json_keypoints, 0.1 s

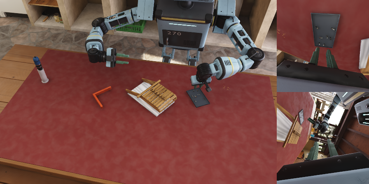R 454 -297 262, 0 100 0, -50 0 86, 30. L 434 146 94, -34 -6 -94, 33 -94 -6, 23. Base. Camera 1567 51 1241, -65 -17 -74, -21 98 -3
{"right": {"points": [453.8, -417.0, 262.0, 466.1, -297.0, 240.4, 441.1, -297.0, 283.3]}, "left": {"points": [474.4, 152.8, 206.9, 440.9, 125.6, 92.8, 426.7, 166.6, 95.5]}, "base": [0.0, 0.0, 0.000]}

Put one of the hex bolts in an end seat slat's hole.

{"right": {"points": [454.0, -417.1, 262.0, 466.2, -297.1, 240.4, 441.2, -297.2, 283.4]}, "left": {"points": [491.3, 149.0, 181.8, 433.6, 124.4, 78.4, 426.7, 153.7, 79.6]}, "base": [0.0, -0.2, 0.000]}
